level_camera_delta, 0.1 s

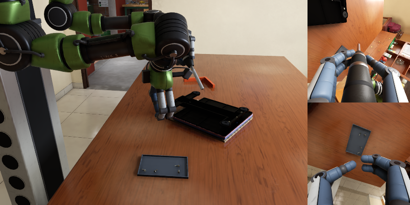R 12 328 614, 0 100 0, 33 0 -95, 10, tips 0 -14 129, 12 13 130, -12 13 130. L 108 232 828, 36 67 -65, 47 -73 -49, 20, tips 0 21 145, 12 -17 146, -12 -15 145. Base. Camera 511, -1 42 91, 100 2 0

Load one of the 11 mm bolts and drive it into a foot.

R501500502500500500501t500500500i500500500m500500500 L500500502500500500485t500468484i500527488m500524488 B500501500
